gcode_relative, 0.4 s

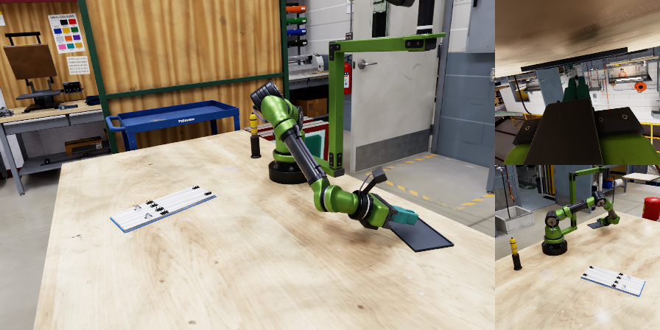R -20 504 49, -89 28 -36, -30 -95 0, 6. Camera 621 1013 473, -38 -86 -33, -90 43 -8

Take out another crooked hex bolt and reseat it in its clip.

G91 G1 X75.3 Y-29.9 Z4.1 A-2.9 B-8.2 C-16.8 S0.1
